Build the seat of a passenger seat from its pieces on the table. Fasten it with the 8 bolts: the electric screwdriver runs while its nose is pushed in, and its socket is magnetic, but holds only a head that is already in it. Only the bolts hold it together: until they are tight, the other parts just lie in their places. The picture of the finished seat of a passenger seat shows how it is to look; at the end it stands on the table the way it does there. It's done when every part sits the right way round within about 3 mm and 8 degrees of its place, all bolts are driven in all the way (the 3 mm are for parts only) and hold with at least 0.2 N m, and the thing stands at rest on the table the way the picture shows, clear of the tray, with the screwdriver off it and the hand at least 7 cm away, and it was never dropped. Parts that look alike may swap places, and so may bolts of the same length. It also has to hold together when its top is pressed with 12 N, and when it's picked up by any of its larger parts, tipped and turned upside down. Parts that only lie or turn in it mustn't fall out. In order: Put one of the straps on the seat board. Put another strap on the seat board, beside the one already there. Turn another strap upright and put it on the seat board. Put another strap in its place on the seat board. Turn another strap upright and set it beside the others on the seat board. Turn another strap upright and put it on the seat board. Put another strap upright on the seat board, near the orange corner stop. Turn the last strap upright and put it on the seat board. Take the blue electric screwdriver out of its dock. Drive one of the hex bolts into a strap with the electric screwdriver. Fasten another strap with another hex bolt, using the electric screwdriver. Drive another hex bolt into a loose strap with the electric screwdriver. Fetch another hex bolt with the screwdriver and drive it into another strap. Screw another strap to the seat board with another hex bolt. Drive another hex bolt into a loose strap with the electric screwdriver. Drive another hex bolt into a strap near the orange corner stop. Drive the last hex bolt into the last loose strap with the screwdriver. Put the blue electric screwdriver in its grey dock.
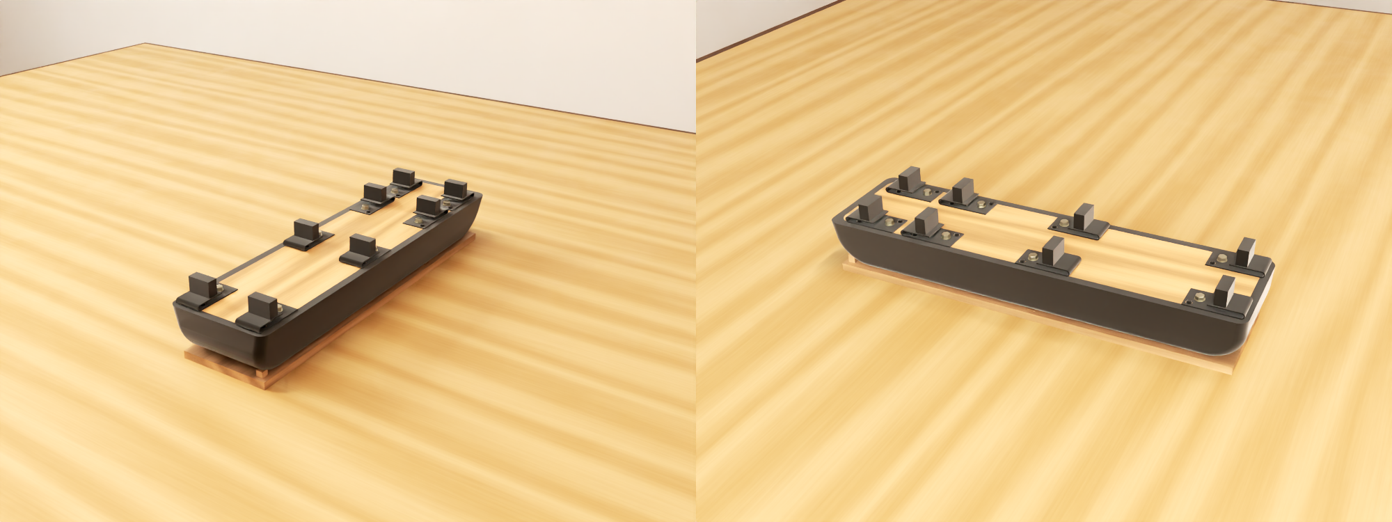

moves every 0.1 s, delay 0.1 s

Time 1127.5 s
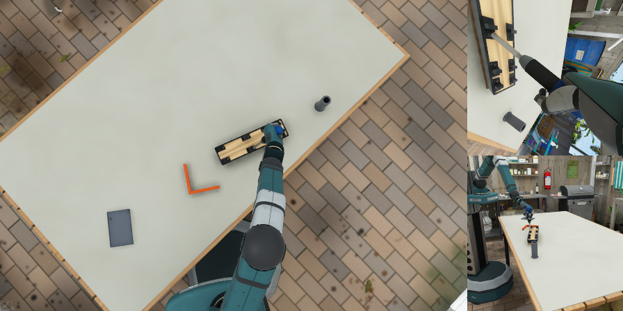C584 R550797307571560537443518580000t536563603i520535571m506536569e518686218

R496492500501498498500
hold
hold
R499499500500500501500
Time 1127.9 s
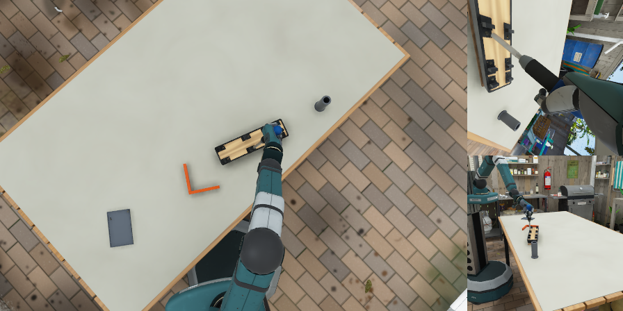C584 R549794307572557540441518579000t536563603i520535571m505536569e517684216

hold
hold
hold
hold
hold
hold
hold
hold
hold
hold
hold
hold
hold
hold
hold
R498499500
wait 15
Rm501509486
hold
hold
hold
hold
hold
hold
hold
hold
hold
hold
Rm500509485
hold
hold
hold
hold
hold
hold
hold
hold
Rm501509485
hold
hold
hold
Ri502510486
hold
hold
hold
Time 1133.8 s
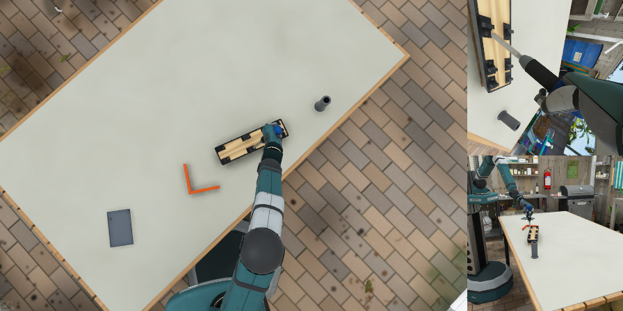C584 R549794307571557540441518579000t536563603i520535571m506536569e516684216

hold
hold
hold
Ri501510487
Rm500509485
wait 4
R496497499
R491494497500499500500
R481490493500497500500
R470488488501495499500
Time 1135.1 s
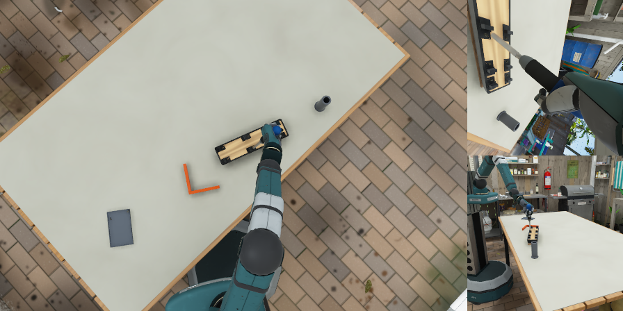C584 R548793306571557541441518579000t536563603i519535571m505536569e516683216

R461489484501493499500
R455493482501491499500
R452497481501490498500
R451500480501489498500
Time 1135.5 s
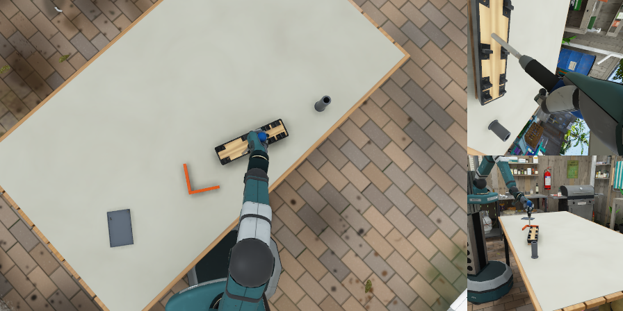C584 R532789300568555549434518573000t536563603i519535571m505536569e509676211

R450501481501489499500
R449502481502489499500
R449502481502488499500
R448502480502488499500i502510487
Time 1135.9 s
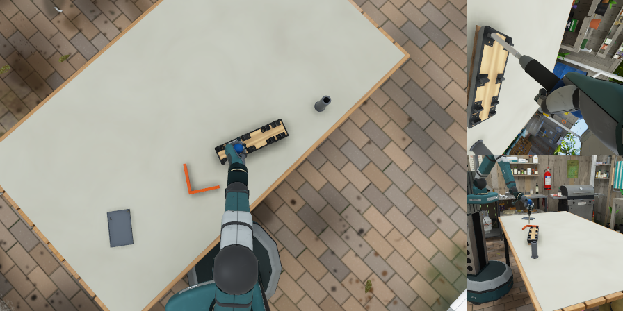C584 R511789292561551561424518562000t536563603i519535571m505536569e501674208

R448501480502487499500m501509485
R448500481502487499500
R448501481501487499500
R447502481502486499500
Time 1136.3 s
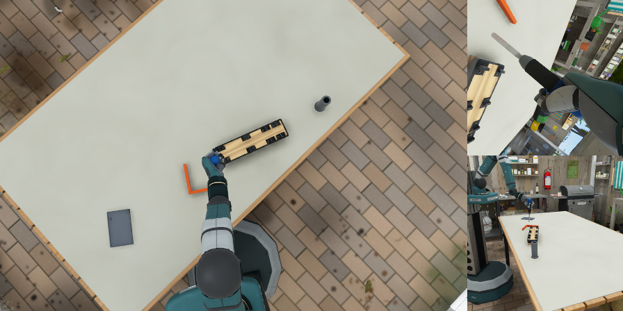C584 R490790284551547572414519548000t536563603i520535571m506536569e492673207

R447502480502486499500
R447503481502486499500
R447503481502486499500
R448503481502486500500
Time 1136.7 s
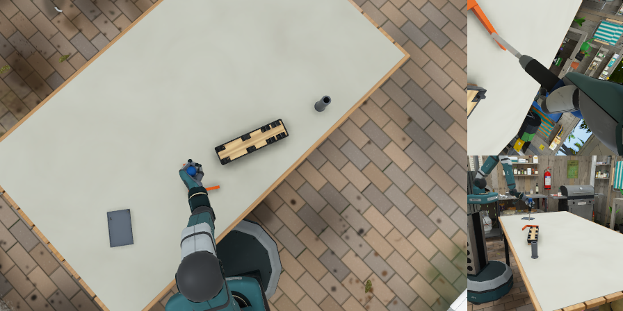C584 R468791277537543583407520531000t536563603i520535571m506536569e483673206

R448502481502486500500
R448503480502486500500
R448502479502486500500
R447501479502486500500
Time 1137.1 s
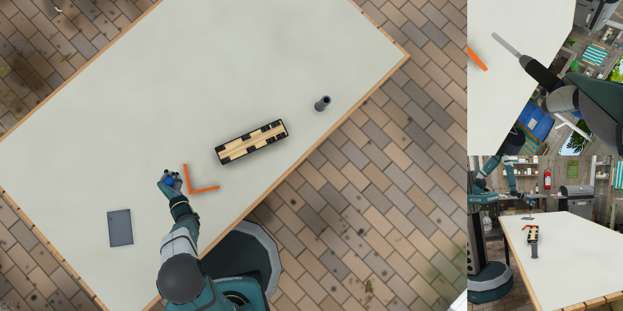C584 R447792269520539590403520513000t536563603i520535571m506536569e473675204

R447501479502486500500
R448503478502486500500
R449503479502487500500m500509485
R449502480502487500500
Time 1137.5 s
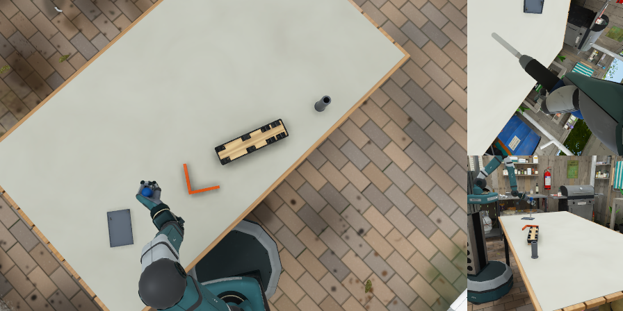C584 R425792261503535594402521495000t536563603i520535571m506536569e462678200

R449502480503488500500
R449501480503488500500
R449503480502489500500
R450505480502489501500
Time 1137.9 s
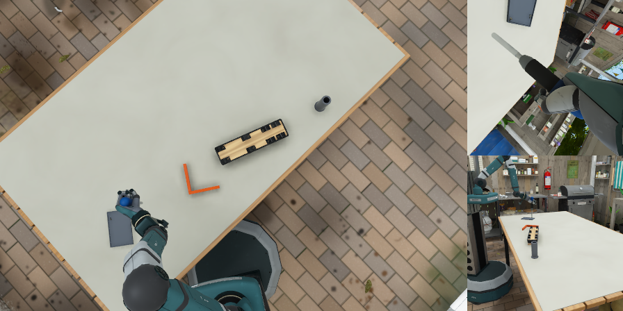C584 R404793254487530594405522480000t536563603i520535571m505536569e453681196

R455509481502491501500
R461513483501492500500
R470514487501494500500i501510487
R480510490500496500500
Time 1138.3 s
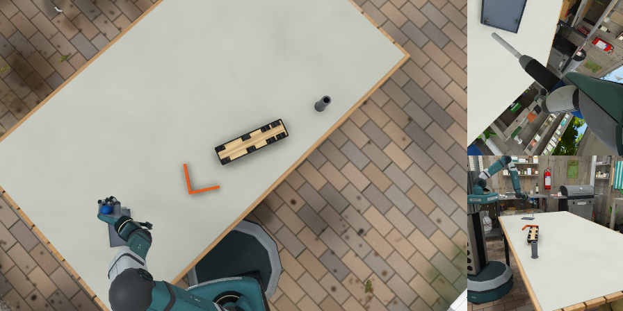C584 R385797247475527593408523468000t536563603i520535571m505536569e444687194

R489506494500498500500
hold
R499500498499499500500
hold
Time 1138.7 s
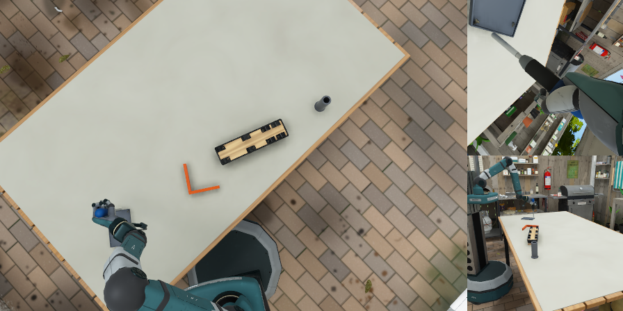C584 R380800245471525592409523465000t536563603i519535571m505536569e441691193

hold
R500499499
hold
R500499499499500499500
hold
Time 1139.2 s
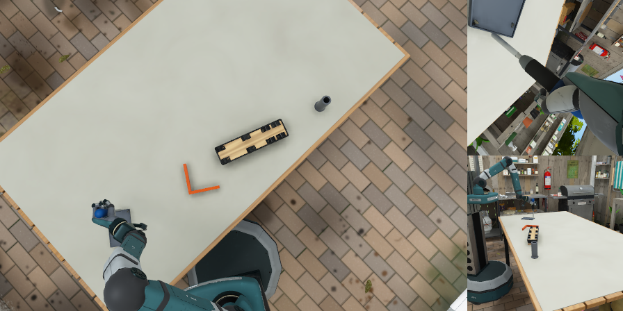C584 R380800244471526592409523465000t536563603i519535571m505536569e441691193

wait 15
Ri502511488
hold
hold
hold
hold
hold
hold
Rm501509485
hold
Ri501510487
hold
hold
hold
hold
hold
hold
R503499499i502510487
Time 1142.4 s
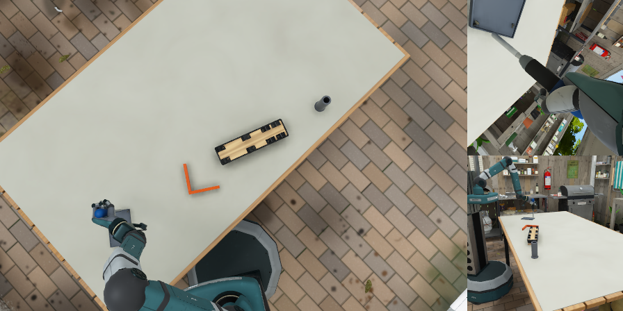C584 R380800244471526592409524465000t536563603i519535571m506536569e441691193

R507499497
R511500495
R515503495500501500500
R513505496m500509485
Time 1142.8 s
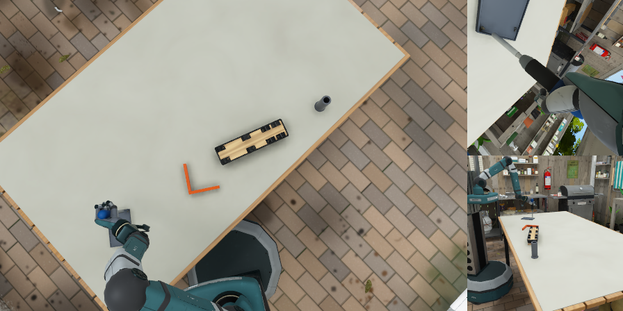C584 R383800243471526592409524465000t536563603i520535571m506536569e441690193

R508506497
R503505499
R500503499
R499502497
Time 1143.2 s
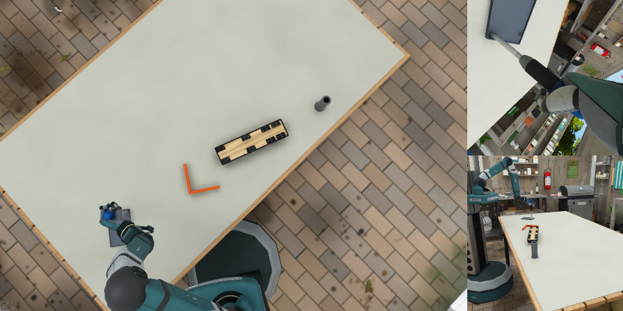C584 R386802242472526592409523466000t536563603i520535571m505536569e441691194

R497502495499499500500
R495502492500498500500
R493501489500497500500i501510487
R492498489500497500500
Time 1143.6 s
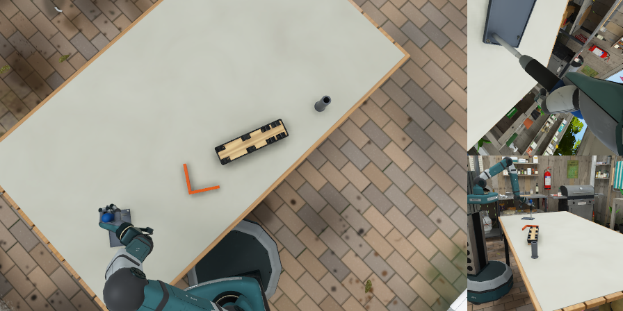C584 R384803239470526592410523464000t536563603i520535571m505536569e440692193

R493497491500497500500
R495498493
R496499496
R498498498
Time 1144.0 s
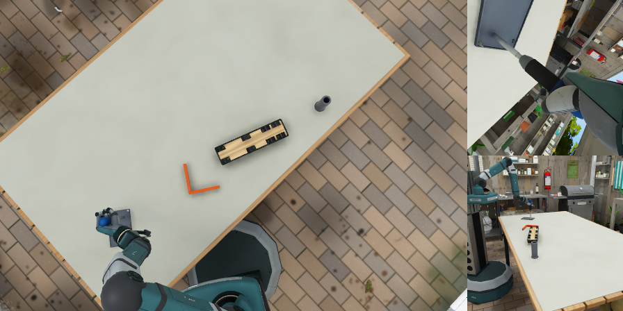C584 R382803236467526591411524461000t536563603i519535571m505536569e439692191

R500495498
R501493495499499500500
R502493490
R503495487499498499500
